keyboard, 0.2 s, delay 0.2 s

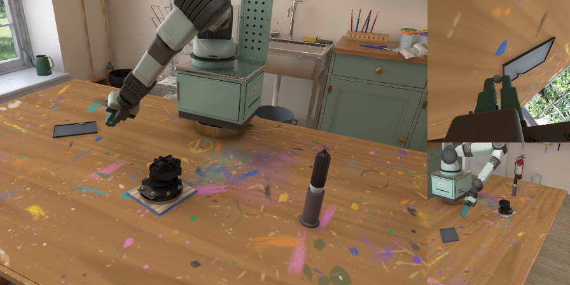R -331 474 1029, -57 74 36, -81 -43 -39, 11. Camera 545, 2 47 88, 100 -3 0

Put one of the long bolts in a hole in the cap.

> d28 r7 s24 k6 e5 l1 x11
